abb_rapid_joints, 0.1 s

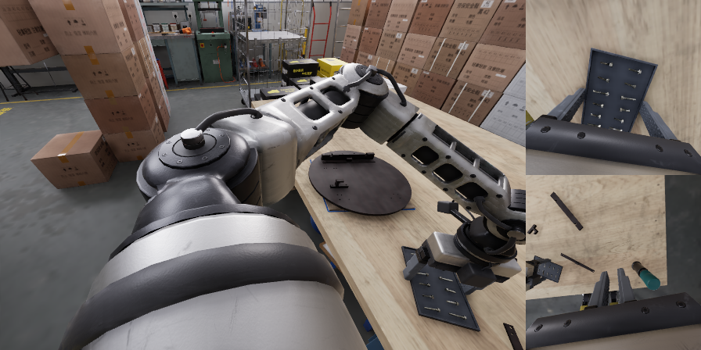R joints 130 41 -113 95 -68 85 45, 476 -192 293, 18 2 -98, 8 -100 0, 16. L joints 93 37 -114 95 -89 67 117, 459 171 13, 0 0 -100, 86 -51 0, 96. Torso joints 333. Base. Head 75 40. Camera 62 82 456, 20 74 -64, 97 -26 0
T_ROB_R: MoveAbsJ [130.2,40.6,-112.8,95.1,-67.6,85.3,44.8], vmax, fine, tool0;
T_ROB_R: g_MoveTo 16.1;
T_ROB_L: MoveAbsJ [93.2,36.6,-114.4,94.9,-89.1,67.4,117.2], vmax, fine, tool0;
T_ROB_L: g_MoveTo 95.8;
Set_torso [333.1];
Set_base [0.0,0.0,0.0];
Set_head [75.1,40.0];

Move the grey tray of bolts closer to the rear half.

T_ROB_L: MoveAbsJ [93.0,36.7,-114.5,95.2,-89.8,66.8,117.8], vmax, fine, tool0;
T_ROB_L: g_MoveTo 109.8;
